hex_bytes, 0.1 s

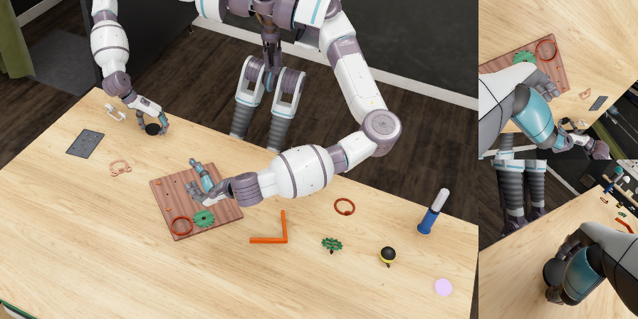R -289 1366 1467, 1 100 0, 98 -1 -19, 58, tips 22 19 153, 30 98 155, 6 96 154. L -90 1158 1024, -64 1 76, 9 -99 8, 83, tips 21 -6 153, 30 -110 155, 6 -110 154. Base. Camera 2149, 4 72 69, 100 -5 0

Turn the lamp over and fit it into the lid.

7FE7F57AA800800800A2E8008008008008008008008008008008008008008008004BA800800800800800800800800800800800800
